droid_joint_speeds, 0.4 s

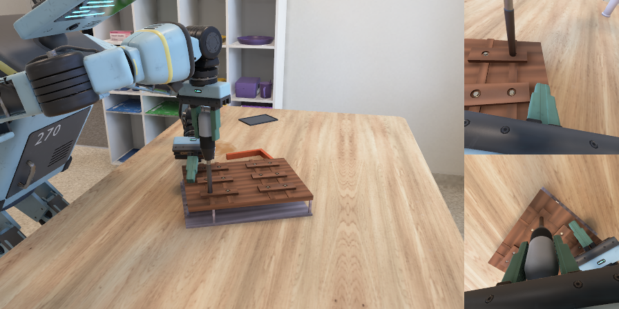R joints 138 16 -90 80 -78 96 -12, 555 -56 979, 4 -1 -100, -97 24 -4, 37. L joints 103 41 -86 113 -95 32 -17, 487 -2 832, 17 -82 -55, -98 -18 -3, 0. Torso joints 324. Base. Camera 837 -894 1286, -24 90 -38, 97 25 -1

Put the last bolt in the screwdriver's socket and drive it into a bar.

[0.00, 0.00, 0.00, 0.00, 0.00, 0.00, 0.00, 0.76, 0.00, 0.00, 0.00, 0.00, 0.00, 0.00, 0.00, 1.00, 0.000, 0.000, 0.000, 0.000]
